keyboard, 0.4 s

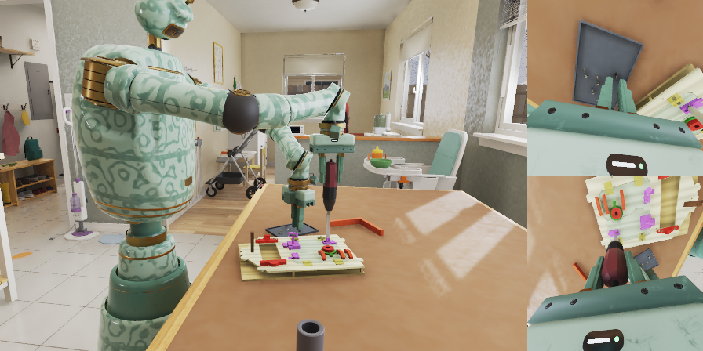R 183 199 924, 0 100 -1, -99 0 -12, 34. L 110 378 1055, 0 100 0, 56 0 -83, 11. Base. Camera 410, 0 20 98, 100 0 0

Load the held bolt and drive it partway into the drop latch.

R> f4 x10
